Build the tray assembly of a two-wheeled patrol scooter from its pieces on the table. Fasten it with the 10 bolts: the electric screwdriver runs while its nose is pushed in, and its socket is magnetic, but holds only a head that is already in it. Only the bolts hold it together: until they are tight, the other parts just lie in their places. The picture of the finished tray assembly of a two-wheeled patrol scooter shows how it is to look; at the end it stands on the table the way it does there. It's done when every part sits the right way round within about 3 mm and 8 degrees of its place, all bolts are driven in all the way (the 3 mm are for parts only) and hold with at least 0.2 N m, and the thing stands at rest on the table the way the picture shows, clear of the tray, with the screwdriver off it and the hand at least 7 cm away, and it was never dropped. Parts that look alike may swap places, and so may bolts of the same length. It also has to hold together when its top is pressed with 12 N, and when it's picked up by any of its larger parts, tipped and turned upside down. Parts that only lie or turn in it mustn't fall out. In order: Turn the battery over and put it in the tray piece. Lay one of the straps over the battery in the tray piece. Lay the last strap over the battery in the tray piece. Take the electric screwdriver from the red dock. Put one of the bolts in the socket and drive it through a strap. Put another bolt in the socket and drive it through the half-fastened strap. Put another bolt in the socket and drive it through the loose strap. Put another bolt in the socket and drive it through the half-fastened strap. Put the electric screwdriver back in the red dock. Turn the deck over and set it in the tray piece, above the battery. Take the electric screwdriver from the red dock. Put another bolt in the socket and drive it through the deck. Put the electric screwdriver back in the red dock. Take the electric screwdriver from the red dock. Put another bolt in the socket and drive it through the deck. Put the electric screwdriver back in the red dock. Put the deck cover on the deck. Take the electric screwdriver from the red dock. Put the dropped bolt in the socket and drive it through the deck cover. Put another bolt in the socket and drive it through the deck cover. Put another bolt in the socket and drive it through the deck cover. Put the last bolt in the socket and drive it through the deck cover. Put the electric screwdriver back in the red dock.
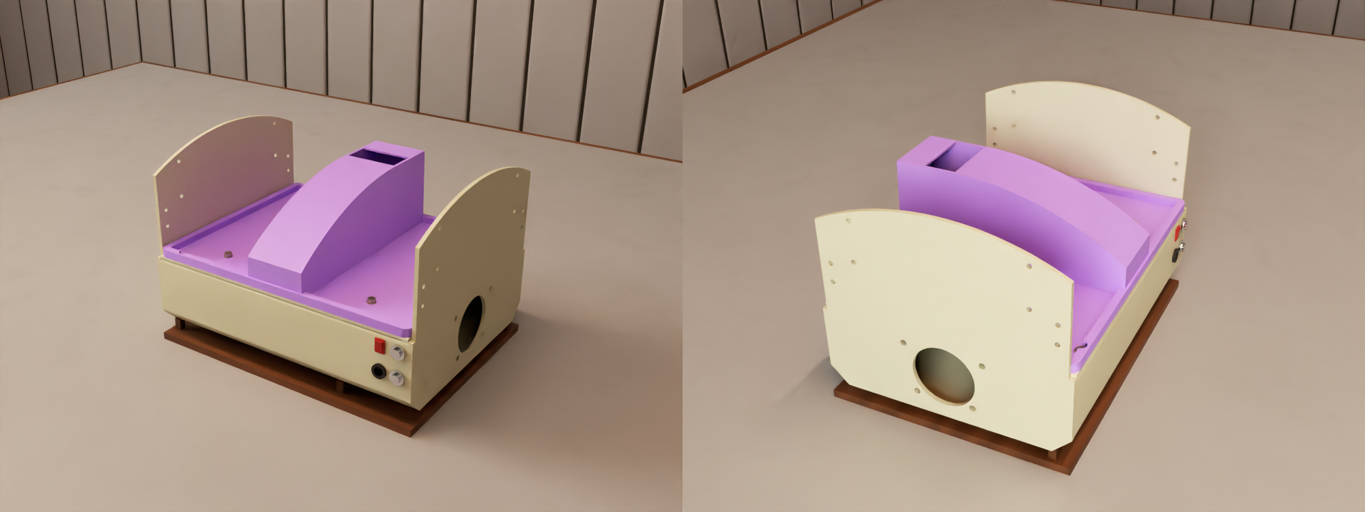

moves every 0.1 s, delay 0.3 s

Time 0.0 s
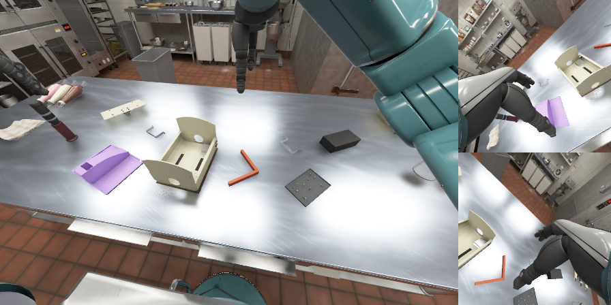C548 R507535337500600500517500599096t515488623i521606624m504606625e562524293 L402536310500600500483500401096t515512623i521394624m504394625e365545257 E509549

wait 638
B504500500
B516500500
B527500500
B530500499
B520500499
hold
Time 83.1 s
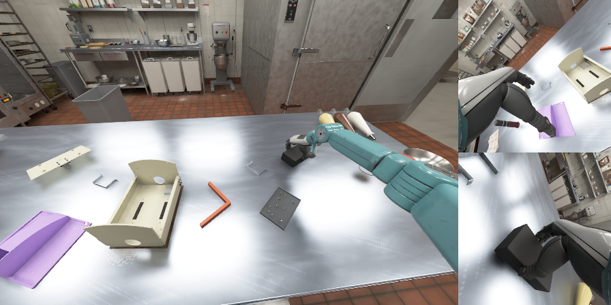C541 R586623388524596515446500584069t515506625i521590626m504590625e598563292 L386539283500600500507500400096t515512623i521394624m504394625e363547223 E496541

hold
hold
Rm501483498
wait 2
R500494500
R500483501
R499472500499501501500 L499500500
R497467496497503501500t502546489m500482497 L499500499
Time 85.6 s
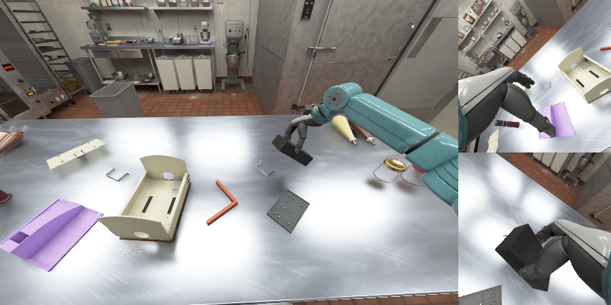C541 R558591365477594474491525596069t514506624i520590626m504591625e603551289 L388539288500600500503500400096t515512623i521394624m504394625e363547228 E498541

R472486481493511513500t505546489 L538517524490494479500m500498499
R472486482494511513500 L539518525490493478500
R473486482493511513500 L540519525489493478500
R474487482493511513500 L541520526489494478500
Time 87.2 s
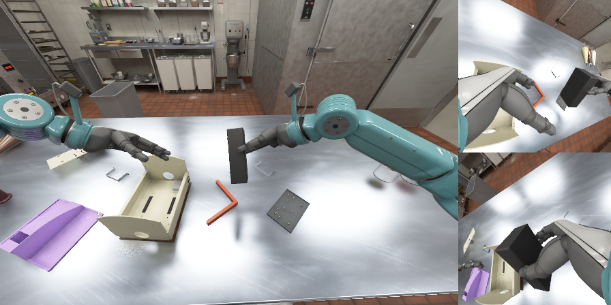C541 R508568333408537489517565574069t514507624i520590626m504591625e608558284 L456565323590531471496437422096t515510623i521397625m504396625e373520257 E498541

R498510497500505506500 L518507509496496492500
L508503503499498496500
Rt506545489 L502500500
hold
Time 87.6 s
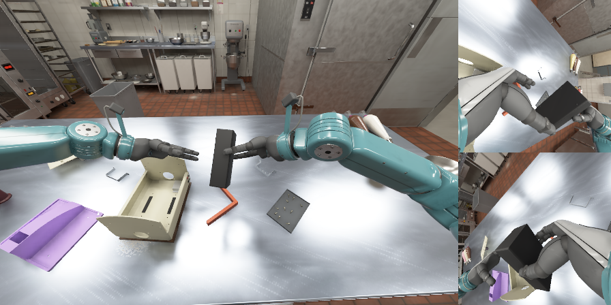C541 R500568328402522501516570569069t514507624i520590626m504591625e606564283 L471572331597504476485429431096t515510623i521397625m504396625e379531270 E498541

hold
Rt506545489 L500500500
hold
hold
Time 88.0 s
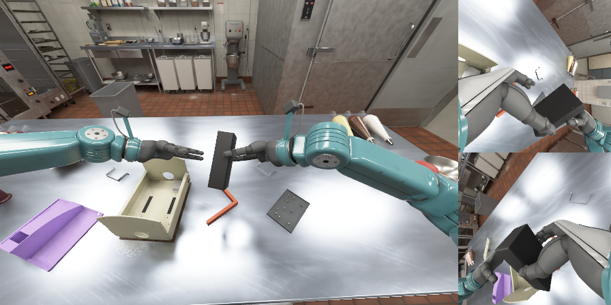C541 R500570328402519503516571569069t514507624i520590626m504591625e607565282 L473572332597500477484429431096t515510623i521397625m504396625e379533272 E498541

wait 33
L501500499
Ri500469496 L507501498
L515502496500501500500
L519502494
L518501494
Rt506545489 L517500495500500501500
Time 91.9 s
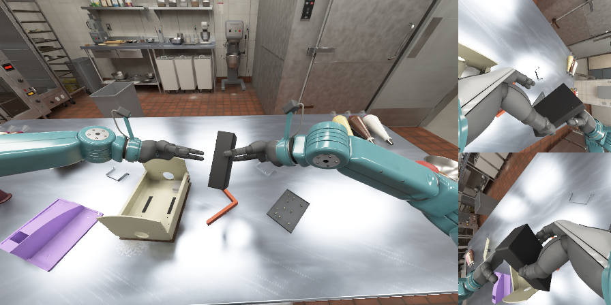C541 R500570328402519503516571569069t515507624i520590626m504591625e607565282 L475572332597500477484429431096t515510623i521397625m504396625e380533272 E498541

L516500496
L515500496
L514500496
L514500497
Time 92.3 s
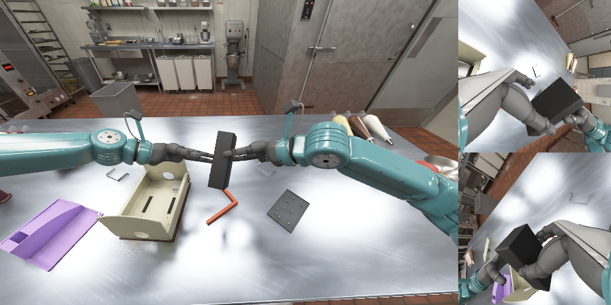C541 R500570328402519503516571569069t515507624i520590626m504591625e607565282 L482573329597501476484429432096t515510623i521397625m504396625e383532275 E498541

L514500497
L510500498
L503500499
hold
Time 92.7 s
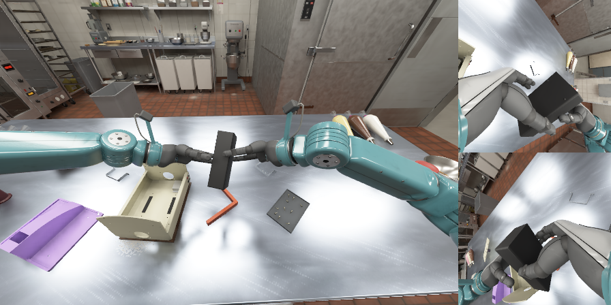C541 R500570328402519503516571569069t515507624i520590626m504591625e607565282 L489573328597501476484429431096t515510623i521397625m504396625e385531278 E498541

Rt505545489
hold
hold
Lt500497501i500499500m500502500
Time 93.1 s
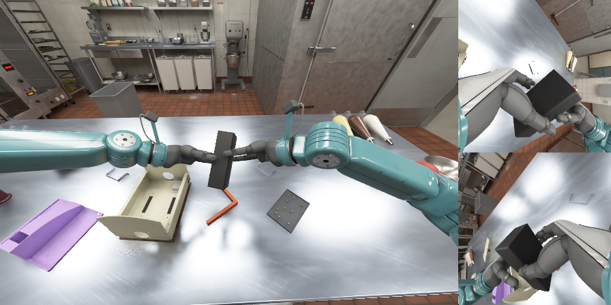C541 R500570328402519503516571569069t515507624i520590626m504591625e607565282 L491573327597501476484429431096t515510623i521397625m504396625e387531279 E498541

Lt500491501i500503500m500505500
Lt500492501m500506500
Lt500494500i500505500m500506500
Lt500496500i500504500m500505500
Lt500495500i500505500m500505500
Lt500495500i500504500m500505500
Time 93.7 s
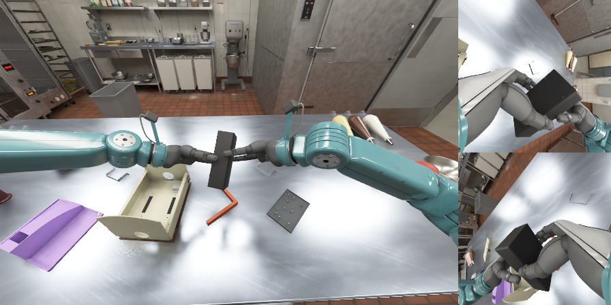C541 R500570328402519503516571569069t515507624i520590626m504591625e607565282 L491573327597501476484429431087t515503625i521400626m504400625e387531279 E498541

Lt500495500i500504500m500505500
Lt500501500i500504500m500505500
R500500499 Lt500501500i500504500m500505500
Li500504500m500500501
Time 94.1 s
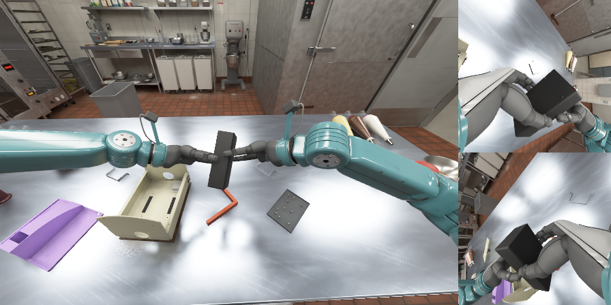C541 R500570328402519503516571569069t515507624i520590625m504591625e607565282 L491573327597501476484429431075t515498624i521407626m504407625e387531279 E498541

Lt500499500i501500500m500501500
Rt504545489 Lt500489501i500505501m500504500
Lt501479500i500511500m500507499
R500499500 Lt501474499i499516500m500509499
hold
Li499516499m500510499
hold
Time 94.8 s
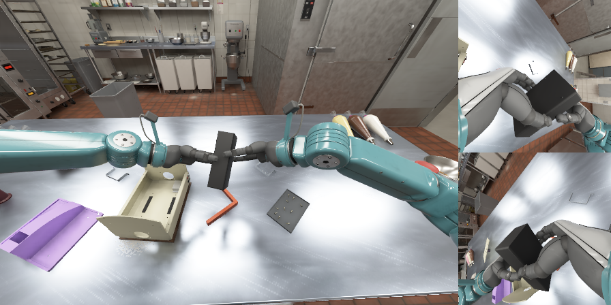C541 R500570328402519503516571569069t515507624i521590625m504591625e607565282 L491573327597501476484429431070t515496625i521411626m504410625e387531279 E498541

hold
Lt502476498m500509499
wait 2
Rt502524498i500484500m500491499
Rt499500500i500499500m500499500
Rt500499500i500501500m500501500
Rt500499500i500501500m500501500
Rt501499500i500501500m500501500
Rt501498500i500502500m500502500
Rt501491499i500508500m501508500
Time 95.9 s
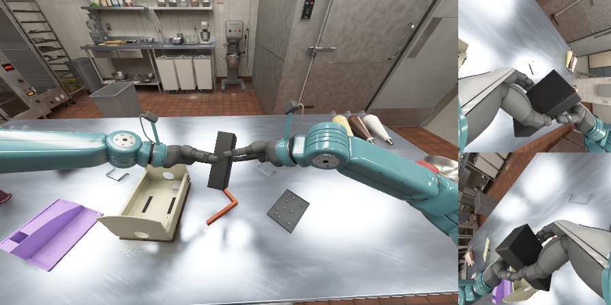C541 R500570328402519503516571569072t514505624i520592625m504592625e607565282 L491573327597501476484429431070t515496624i521411625m504411625e387531279 E498541

Rt501487499i501511499m501515499 Lt504476499
Rt500488499i501509499m500511500
Rm500505500
Rt500498500m500499500
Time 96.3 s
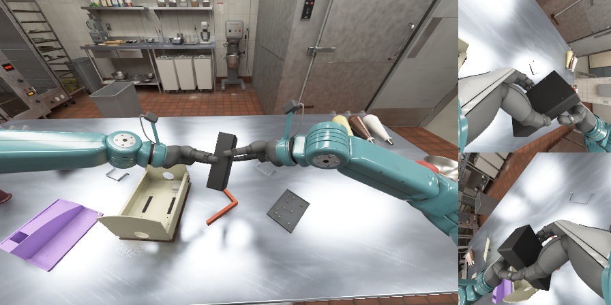C541 R500570328402519503516571569081t515501624i520597625m504597625e607565282 L491574327597501476484429431070t514496624i520411625m504410625e387531279 E498541

Ri500499500m500497500
Ri500497501m500496500
hold
Rt500501500m500499500
hold
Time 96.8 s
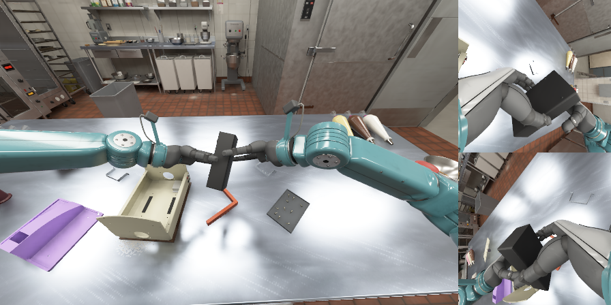C541 R500570328402519503516571569096t515489623i521606624m504606625e607565282 L491574327597501476484429431070t515495625i520411625m503410625e387531279 E498541

hold
hold
hold
hold
R500500500
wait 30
Lt503477499
hold
hold
hold
hold
hold
hold
hold
hold
hold
hold
hold
hold
hold
hold
hold
hold
hold
hold
hold
hold
hold
Lm501510500
hold
hold
hold
hold
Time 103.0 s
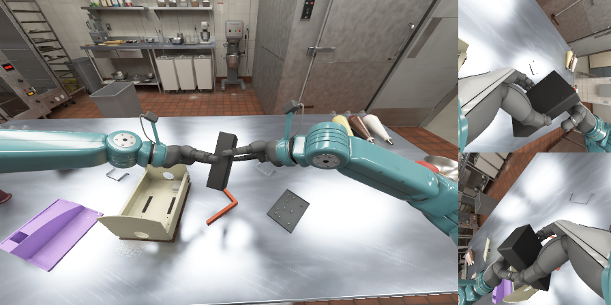C541 R500570328402519503516571569096t515491624i521603625m504603625e607565282 L491574327597501476484429431070t515495625i520411625m504410625e387531279 E498541

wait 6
E510503
E535508
E568515
Lt504477499 E595521
E606523
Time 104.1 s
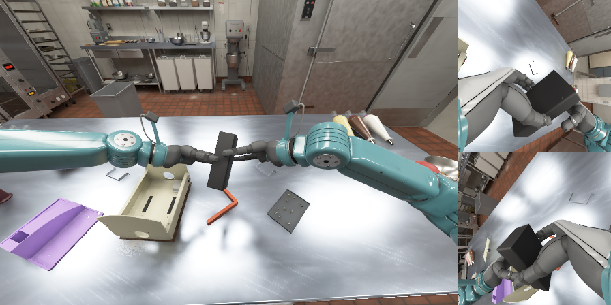C541 R501570328402519504516571569096t515491624i521603625m504603625e607565281 L492573328597501475484429432070t515495625i520411625m504410626e387531280 E498541

E595521
E566514
hold
hold
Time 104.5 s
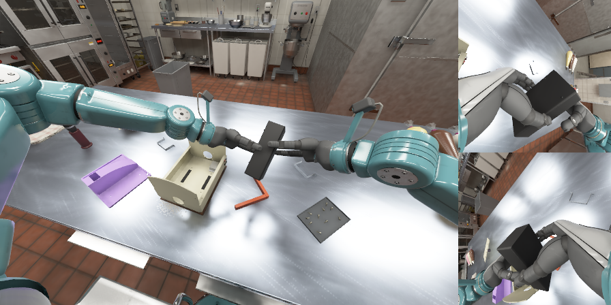C545 R535568322409519537539571559096t515491624i521603625m504603625e618564241 L526572325583501444461429441070t515495625i520411625m504410626e411529316 E518546

hold
Lt502477499
hold
hold
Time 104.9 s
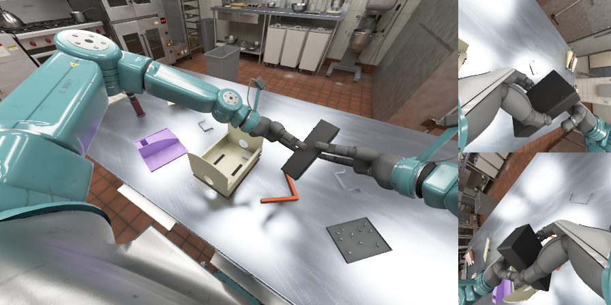C548 R554567312420519557551571549096t515491624i521603625m504603625e618563215 L546571317568501427449429452070t516495625i520411625m504410626e433528334 E531549

hold
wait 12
R506499496
R514496491e506491483
R521494486 L501494499502501501500e500497499
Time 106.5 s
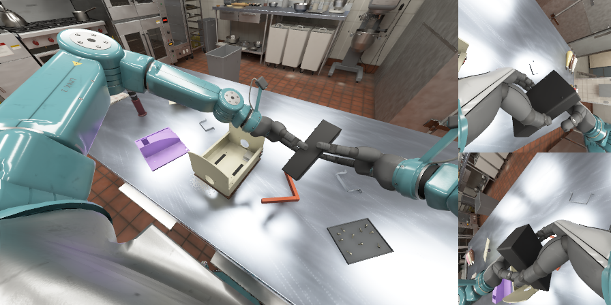C548 R555567312420519557551571549096t515491624i521603625m504603625e618563214 L547571317568501426449429452070t515495625i520411625m504410626e433528335 E532549

R523494483500500499500 L501487499505503503500
R526496486499497495500 L498483502508504506500
R529497492498494489500 L494482506511505508500e501470494
R532498498497491482500 L488485510514505508500
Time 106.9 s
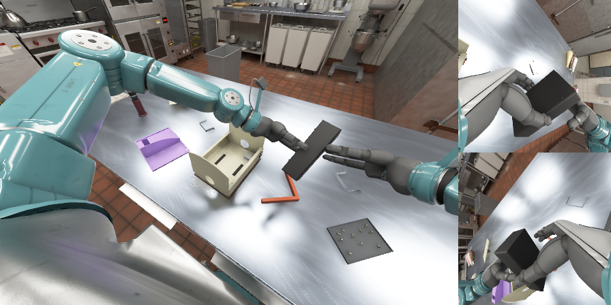C548 R560567309420519557552571548096t515491624i521603625m504603625e620560208 L547571317567503426449429451070t515495625i520411625m504410626e434529335 E532549

R534500501496488477500 L481492513515506507500e490483493
R536499502495486474500 L478495513515506507500
R536498502495486473500 L477496513515505507500
R535497502495486473500 L478495512516506507500
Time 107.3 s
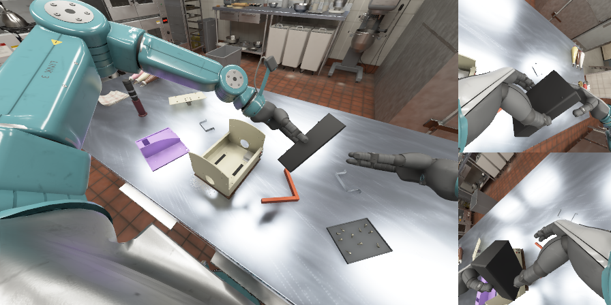C548 R572566305420533550558563551096t515491624i521603625m504603625e622555202 L544565319561521423453432444070t515495625i520411625m504410626e434517332 E532549

R532499502495486473500 L478496512516506507500
R532500502495486473500 L479497512515506507500e490489492
R532500502495487472500 L479498512515506507500
R532501502495487472500 L479498512515506507500
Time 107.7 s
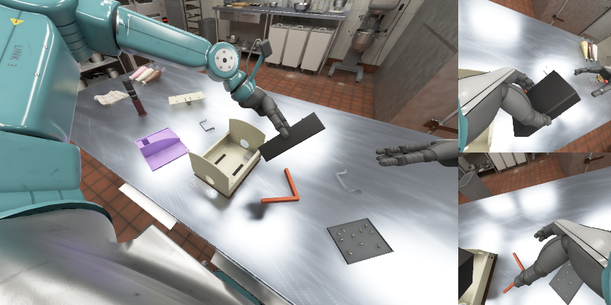C548 R588566304431565531567543560096t515491624i521603625m504603625e622548207 L534564324551545426454442433070t515495625i520411625m504410626e429509328 E532549

R532501501496486473500e499488507 L478497512515505507500
R532502501496486474500 L477497512516505507500t503477498m500509499
R532503500495487474500 L477496512516506507500
R527503500496489478500 L477496513515506507500
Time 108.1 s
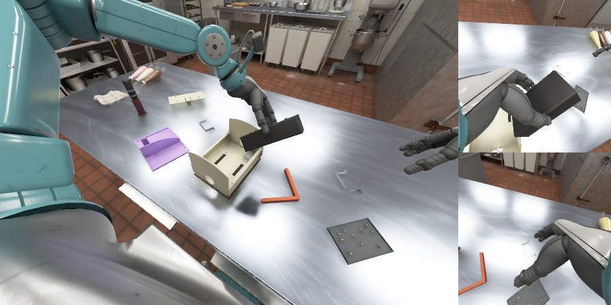C548 R603567304458590513567521571096t515491624i521603625m504603625e622543212 L524564330539566435453454425070t515496625i520411625m504410626e425504325 E532549

R519502500497492484500 L477497513515506507500
R511502499499495491500 L478497511515506507500
R504501499500498496500 L478498511515506508500t501477499
R501500500500500499500 L479499511516505508500
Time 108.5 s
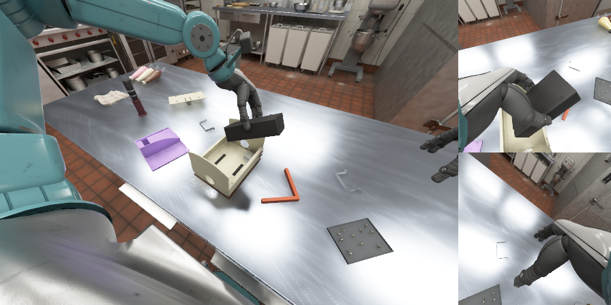C548 R618569304492600502556503583096t515491624i521603625m504603625e622540214 L514564336527583450451467419070t516496625i520411625m504410626e420500321 E532549

R500500500 L480499511516505507500
L484505508516506506500
L490514503516506505500
L496521500513505503500
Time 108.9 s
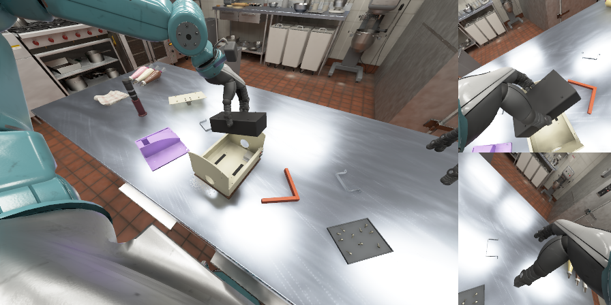C548 R621569304501600500553500585096t515491624i521603625m504603625e622540214 L505564341515593466447479418070t516496625i520411625m504410626e416498317 E532549

R500500500 L501525499509504502500e507505507
L502529499506503501500
L502533500i501516500
L500537500501500500500
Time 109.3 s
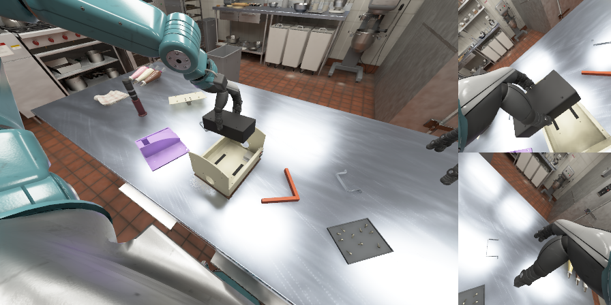C548 R621569304500600500553500585096t515491624i521603625m504603625e622540214 L499570345506599490441496419070t516496625i520411625m504411626e414496315 E532549

L498539500t500477499i500516500
L498534499t500477498
L499526499
L500515499
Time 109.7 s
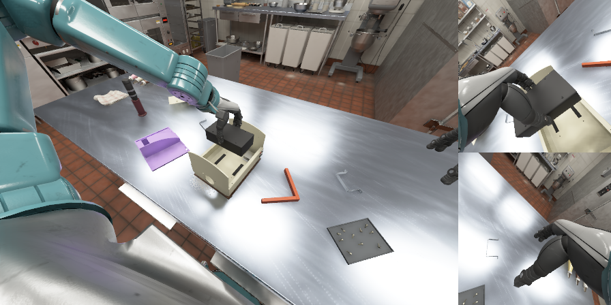C548 R621569304500600500553500585096t515491624i521603625m504603625e622540214 L499585345504600496439499421070t516496625i521411626m504411626e418502321 E532549

L500506500
hold
hold
hold
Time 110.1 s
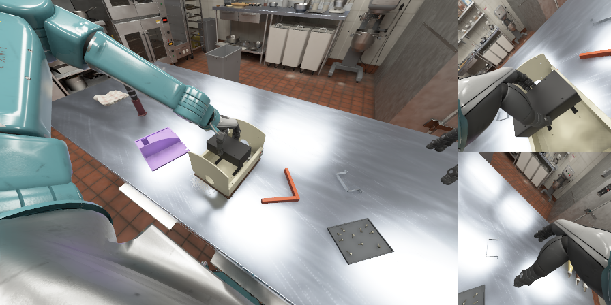C548 R621569304500600500553500585096t515491624i521603625m504603625e622540214 L499597345504600496439499421070t515496624i521411626m504411626e420510325 E532549

Lt501477499
hold
hold
hold
hold
Lt502476499
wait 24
Lt501477498
hold
hold
hold
hold
Lm501508500
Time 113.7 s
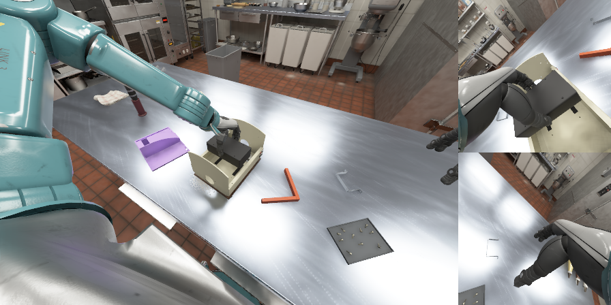C548 R621569304500600500553500585096t515491624i521603625m504603625e622540214 L499598345504600496439499421070t515496624i521411626m504411626e420510326 E532549

hold
hold
hold
hold
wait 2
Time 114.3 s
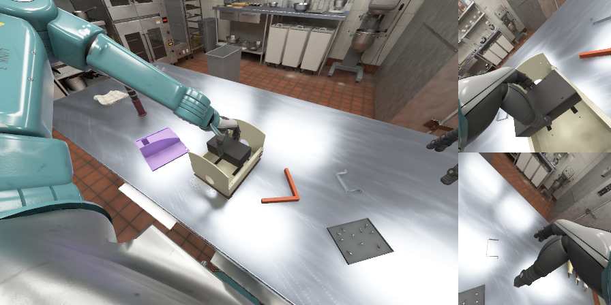C548 R621569304500600500553500585096t515491624i521603625m504603625e622540214 L499598345504600496439499421070t515496624i521411626m505411626e420510326 E532549

hold
hold
hold
Lm500509499
hold
hold
Lt501476499
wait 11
Lt502476498
hold
hold
hold
hold
hold
